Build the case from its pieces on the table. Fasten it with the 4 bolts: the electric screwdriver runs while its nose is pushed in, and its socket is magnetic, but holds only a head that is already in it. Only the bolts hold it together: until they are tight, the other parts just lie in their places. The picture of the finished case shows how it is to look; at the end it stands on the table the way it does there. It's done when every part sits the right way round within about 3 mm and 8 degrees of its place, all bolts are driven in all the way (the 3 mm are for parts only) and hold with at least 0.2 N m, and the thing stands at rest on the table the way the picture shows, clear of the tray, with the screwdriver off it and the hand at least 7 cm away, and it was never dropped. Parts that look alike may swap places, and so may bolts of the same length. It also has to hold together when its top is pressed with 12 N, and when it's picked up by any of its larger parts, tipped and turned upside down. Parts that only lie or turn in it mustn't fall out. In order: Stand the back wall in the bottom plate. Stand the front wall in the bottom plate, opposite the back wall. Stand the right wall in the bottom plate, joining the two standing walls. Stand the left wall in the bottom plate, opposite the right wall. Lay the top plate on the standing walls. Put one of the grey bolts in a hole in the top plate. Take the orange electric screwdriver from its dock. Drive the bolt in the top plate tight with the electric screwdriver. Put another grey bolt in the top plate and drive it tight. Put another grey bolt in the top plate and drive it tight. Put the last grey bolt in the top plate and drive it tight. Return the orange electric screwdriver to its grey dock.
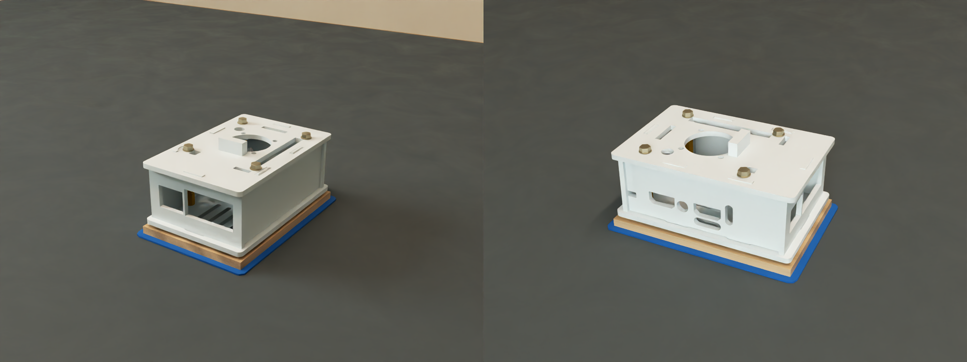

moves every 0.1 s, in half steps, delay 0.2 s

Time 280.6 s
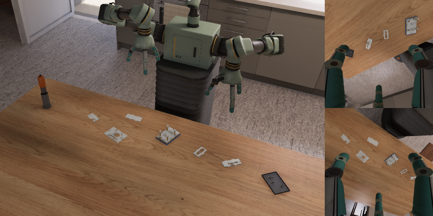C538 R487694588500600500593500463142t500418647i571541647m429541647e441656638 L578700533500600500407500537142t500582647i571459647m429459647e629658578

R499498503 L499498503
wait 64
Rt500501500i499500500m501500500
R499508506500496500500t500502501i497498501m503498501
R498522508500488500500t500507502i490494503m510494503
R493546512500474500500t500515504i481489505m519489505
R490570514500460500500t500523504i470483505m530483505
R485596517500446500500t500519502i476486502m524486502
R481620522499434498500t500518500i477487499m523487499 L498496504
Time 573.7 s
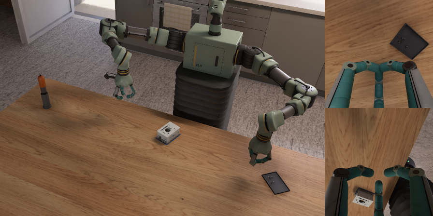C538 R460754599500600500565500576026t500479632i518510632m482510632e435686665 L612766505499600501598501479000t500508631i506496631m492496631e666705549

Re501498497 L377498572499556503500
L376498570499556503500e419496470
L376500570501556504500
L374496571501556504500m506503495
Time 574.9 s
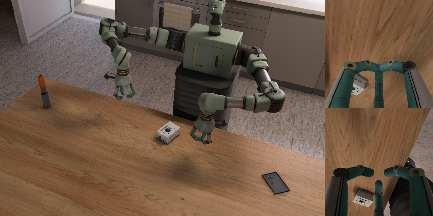C538 R460754599500600500565500576026t500479632i518510632m482510632e435686665 L554766537497600503545504411000t500508631i506496631m492496631e624704539

L374500571499556506500
L375498569498556504500
L380502565498552504500
L391510560498544504500
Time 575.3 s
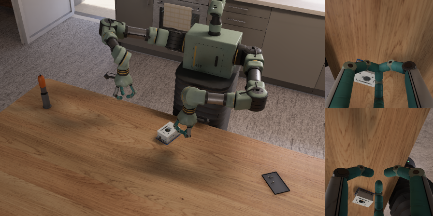C538 R460754599500600500565500576026t500479632i518510632m482510632e435686665 L537766546495600504520505402000t500508631i506496631m492496631e610704540

L409520550498534504500
L429526541499522503500
L448524531m506504495
L466520521
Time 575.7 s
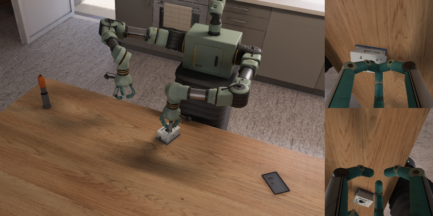C538 R460754599500600500565500576026t500479632i518510632m482510632e435686665 L519768556495600504496504400000t500508631i506496631m492496631e592704545

L480512514i496503497
L491506508
hold
hold
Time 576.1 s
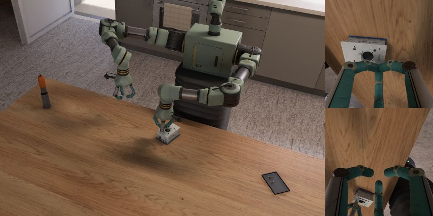C538 R460754599500600500565500576026t500479632i518510632m482510632e435686664 L512772559495600504490504401000t500508631i507496631m492496631e585707549

hold
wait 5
L503502501
L504510499
L504518499
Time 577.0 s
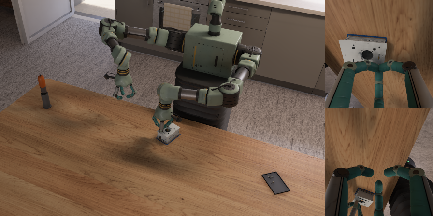C538 R460754599500600500565500576026t500479632i518510632m482510632e435686664 L511772560494600504490504401000t500508631i507496631m492496631e584707549

L504518499
L506516501
L504512502
L504510502
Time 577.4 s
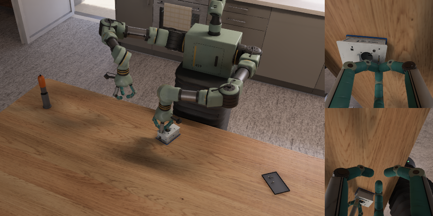C538 R460754599500600500565500576026t500479632i518510632m482510632e435686664 L511774560495600504490504401000t500508631i507496631m492496631e585708549

hold
hold
hold
hold
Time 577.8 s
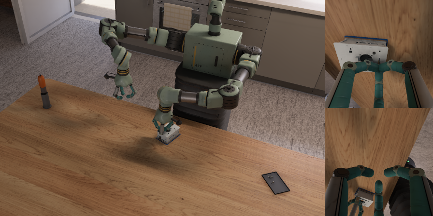C538 R460754599500600500565500576026t500479632i518510632m482510632e435686664 L512776560495600504490504401000t500508631i507496631m492496631e585710549

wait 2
Lt500498499i497503498m505503496
Lt500499499i499501499m502501498
Lt500501500i501500500m499500500
Lt500502500i502499500m498499500
Lt500504500i503498500m497498500
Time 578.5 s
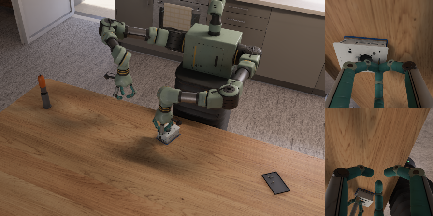C538 R460754599500600500565500576026t500479632i518510632m482510632e435686664 L512776560495600504490504401001t500509631i507496631m492496631e585710549

Li503498500m497498500
Lt500503500i503498500
Lt500502501i503498501m498499501
L501496502
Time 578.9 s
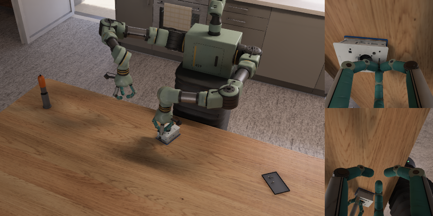C538 R460754599500600500565500576026t500479632i518510632m482510632e435686664 L512776560494600504490504401008t500512631i510495631m489494631e585710549

L501484502t500501501
L501472502t500504500i503498500m497498500
L501468502t500507500i506496500m494496500
L504474502
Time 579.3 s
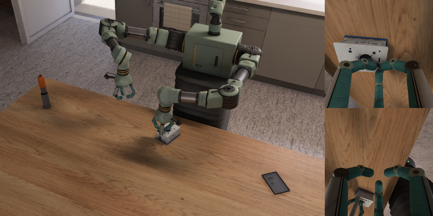C538 R460754599500600500565500576026t500479632i518510632m482510632e435686664 L511775560494600504490504401013t500515632i512493632m488493632e585709549

hold
hold
L503494501
hold
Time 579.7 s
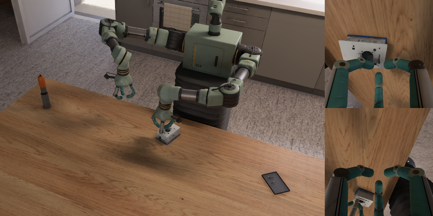C538 R460754599500600500565500576026t500479632i518510632m482510632e435686664 L512772560494600504490504401025t500521632i518489632m482489632e585707549

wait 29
R501490502 L503488501
R501478502 L502474503
R501458502 L502458503
R503436501 L502448503
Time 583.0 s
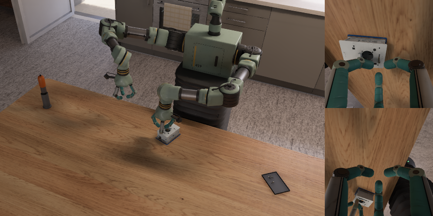C538 R460753599500600500565500576026t500479632i518510632m482510632e435686665 L512771560495600504490504401026t500521632i518489632m482489632e585706549

R504416502 L503450501
R507400503 L503458501
R505394504500500500500 L503472501
R505396504
